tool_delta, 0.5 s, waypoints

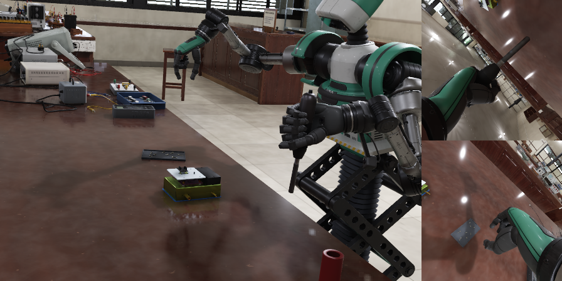R -64 262 1794, 1 100 0, -93 1 -36, 19, tips 15 23 124, 15 71 125, 7 44 74, -10 41 66, -21 39 59. L 165 261 1035, -74 11 -66, 64 -17 -75, 0, tips 35 -62 103, 20 -35 70, 6 -34 71, -9 -30 68, -21 -30 68. Base. Camera 540, 2 26 97, 100 -8 0

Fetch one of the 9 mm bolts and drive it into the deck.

R501500499500500500500t500501500i500499500m500500500r500500500l500500500 L500501500500501500500t499497498i499490488m499490483r499490481l498490477 B500500500
